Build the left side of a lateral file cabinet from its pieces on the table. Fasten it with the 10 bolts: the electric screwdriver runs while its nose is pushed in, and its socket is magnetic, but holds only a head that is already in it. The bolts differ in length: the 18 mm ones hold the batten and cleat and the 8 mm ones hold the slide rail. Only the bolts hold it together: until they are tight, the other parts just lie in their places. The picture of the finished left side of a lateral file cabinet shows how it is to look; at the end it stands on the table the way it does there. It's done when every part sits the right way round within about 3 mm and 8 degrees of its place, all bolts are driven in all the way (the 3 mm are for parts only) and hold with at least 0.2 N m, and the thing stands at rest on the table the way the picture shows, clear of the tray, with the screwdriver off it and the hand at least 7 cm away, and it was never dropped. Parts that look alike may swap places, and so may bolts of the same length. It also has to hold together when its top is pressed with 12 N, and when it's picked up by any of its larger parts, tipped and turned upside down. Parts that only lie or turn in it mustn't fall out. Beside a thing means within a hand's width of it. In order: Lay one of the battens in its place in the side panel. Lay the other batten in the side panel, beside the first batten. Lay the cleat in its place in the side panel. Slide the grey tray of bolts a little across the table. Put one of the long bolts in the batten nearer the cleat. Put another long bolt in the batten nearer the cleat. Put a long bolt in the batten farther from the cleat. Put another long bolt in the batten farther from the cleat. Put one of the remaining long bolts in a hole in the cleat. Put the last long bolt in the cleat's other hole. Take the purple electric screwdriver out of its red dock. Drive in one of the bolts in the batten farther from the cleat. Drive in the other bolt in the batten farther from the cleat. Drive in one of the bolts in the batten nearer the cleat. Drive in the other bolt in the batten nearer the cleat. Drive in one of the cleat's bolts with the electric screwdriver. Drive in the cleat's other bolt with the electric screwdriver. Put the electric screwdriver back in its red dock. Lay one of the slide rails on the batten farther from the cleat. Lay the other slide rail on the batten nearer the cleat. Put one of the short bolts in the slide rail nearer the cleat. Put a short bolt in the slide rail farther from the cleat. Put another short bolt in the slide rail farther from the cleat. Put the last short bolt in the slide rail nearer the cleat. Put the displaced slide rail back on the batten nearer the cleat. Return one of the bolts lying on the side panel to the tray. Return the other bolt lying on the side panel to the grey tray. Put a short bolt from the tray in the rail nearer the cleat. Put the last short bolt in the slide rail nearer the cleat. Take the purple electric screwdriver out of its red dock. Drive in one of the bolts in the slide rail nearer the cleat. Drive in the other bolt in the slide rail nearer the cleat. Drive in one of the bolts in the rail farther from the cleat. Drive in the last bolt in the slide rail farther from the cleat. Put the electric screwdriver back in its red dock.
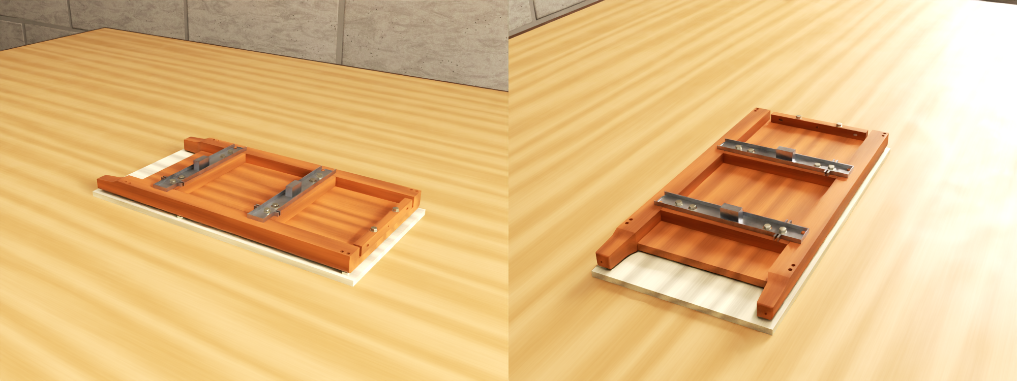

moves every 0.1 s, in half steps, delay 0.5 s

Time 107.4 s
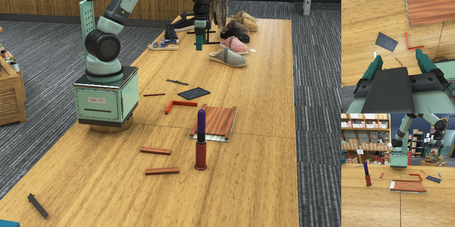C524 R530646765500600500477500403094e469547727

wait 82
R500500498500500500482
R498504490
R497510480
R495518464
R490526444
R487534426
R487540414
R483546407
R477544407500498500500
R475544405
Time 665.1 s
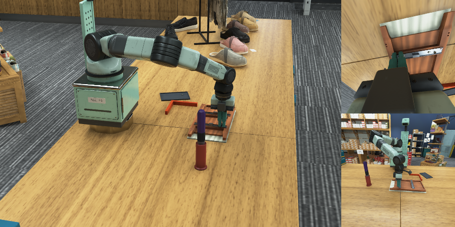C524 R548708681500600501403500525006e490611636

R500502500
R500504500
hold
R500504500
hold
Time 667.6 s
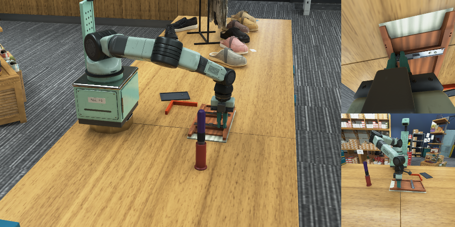C524 R548709680500600501403500525013e490612636

hold
hold
hold
hold
hold
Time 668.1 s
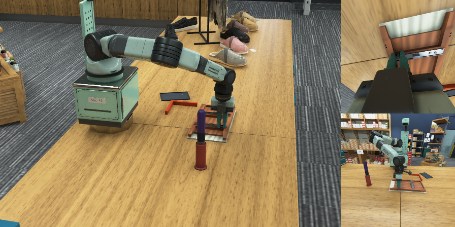C524 R548709680500600501403500525013e490612636

hold
hold
hold
hold
hold
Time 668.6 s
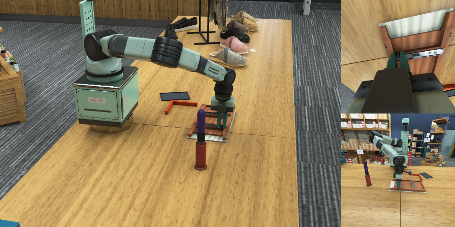C524 R548709680500600501403500525013e490612636

hold
hold
hold
hold
hold
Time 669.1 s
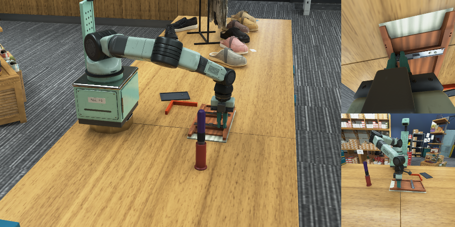C524 R548709680500600501403500525013e490612636

hold
hold
hold
hold
hold
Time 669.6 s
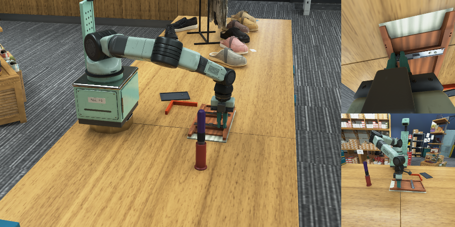C524 R548709680500600501403500525013e490612636

hold
hold
hold
hold
hold
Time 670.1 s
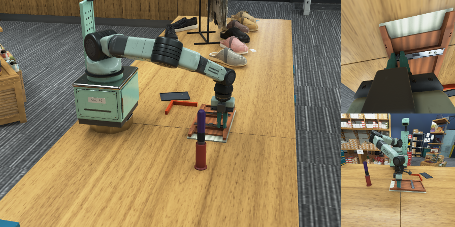C524 R548709680500600501403500525013e490612636

hold
hold
hold
hold
hold
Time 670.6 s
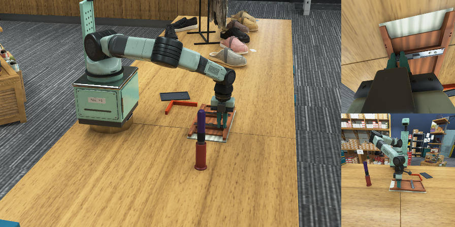C524 R548709680500600501403500525013e490612636

hold
hold
hold
hold
hold
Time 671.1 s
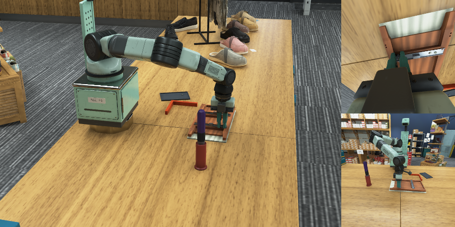C524 R548709680500600501403500525013e490612636

R500496502
R500488502
R498478506500496500500
R491470520500488500500
R483470541498476500500
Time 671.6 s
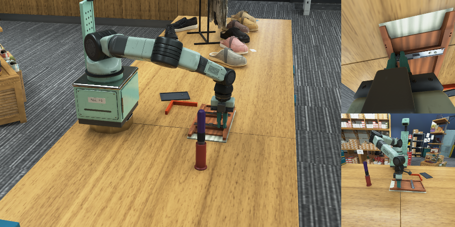C524 R548709680500600501403500525013e490612636

R478480567496462500500
R471492585494452500503
R467498591494448500500e536496545
R465500593494446500500
R467500593494446500494
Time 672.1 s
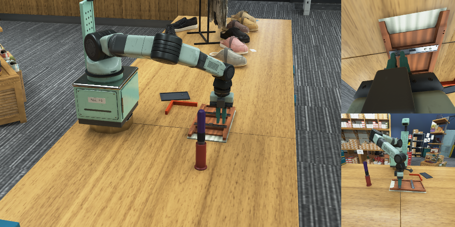C524 R546703685500600501401500516013e491607638

R467498597494444498500e538500561
R467500595496446498500
R467500597496446498500
R467500597496444496500
R469500595496446496500e531504573
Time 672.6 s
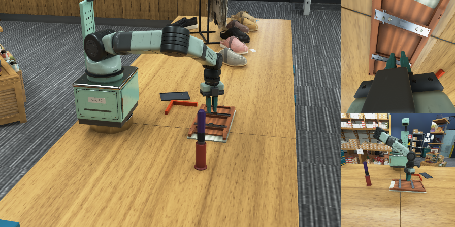C524 R537702710501600495406500467016e500604651

R469498593496446496500
R469500595498446496500
R471500597498446494500e521508579
R469500599498446494500
R469500599500446494500
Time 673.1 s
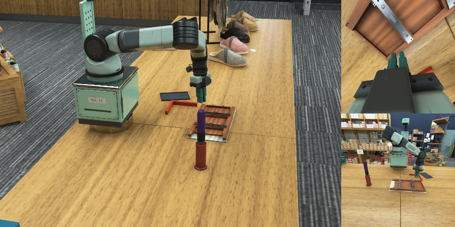C524 R528702736508599493435500424010e509605670

R471500597500446494500e507510580
R469500597500446494500
R473500587500450496500
R475500577502458496500
R480500559502468496500e497510540
